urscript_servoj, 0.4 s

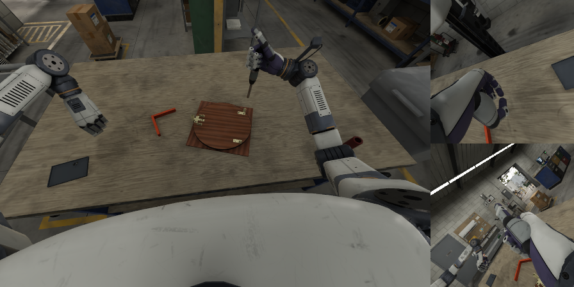R joints 33 33 -12 85 127 -60 14, 584 -167 331, -29 95 9, 95 27 17, 0, tips 68 94 80, 22 35 64, 5 32 59, -11 29 55, -27 35 67. L joints 69 57 -67 78 100 -113 -131, 494 393 151, 12 6 -99, 90 42 13, 0, tips 18 -38 106, 18 -57 108, 6 -43 74, -10 -40 66, -21 -39 59. Torso joints 671. Base. Camera 116 -10 605, 49 -6 -87, -13 -99 0
servoj([0.5680, 0.5775, -0.2140, 1.4805, 2.2171, -1.0556, 0.2451]) # right
rq_move(255) # right
set_thumb([0.068, 0.094, 0.080]) # right
set_index([0.022, 0.035, 0.064]) # right
set_middle([0.005, 0.032, 0.059]) # right
set_ring([-0.011, 0.029, 0.055]) # right
set_little([-0.027, 0.035, 0.067]) # right
servoj([1.2110, 0.9881, -1.1766, 1.3651, 1.7382, -1.9695, -2.2860]) # left
rq_move(255) # left
set_thumb([0.018, -0.038, 0.106]) # left
set_index([0.018, -0.057, 0.108]) # left
set_middle([0.006, -0.043, 0.074]) # left
set_ring([-0.010, -0.040, 0.066]) # left
set_little([-0.021, -0.039, 0.059]) # left
set_torso([0.671])
set_base([0.000, 0.000, 0.0000])

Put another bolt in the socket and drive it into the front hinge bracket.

servoj([0.5707, 0.5796, -0.2183, 1.4863, 2.2112, -1.0514, 0.2485]) # right
set_thumb([0.064, 0.096, 0.080]) # right
set_index([0.022, 0.036, 0.061]) # right
set_middle([0.005, 0.036, 0.056]) # right
set_ring([-0.011, 0.031, 0.051]) # right
set_little([-0.028, 0.037, 0.063]) # right
servoj([1.2095, 0.9905, -1.1764, 1.3629, 1.7380, -1.9684, -2.2916]) # left
set_middle([0.006, -0.044, 0.074]) # left
set_little([-0.021, -0.039, 0.060]) # left
set_base([0.000, 0.056, -0.0001])
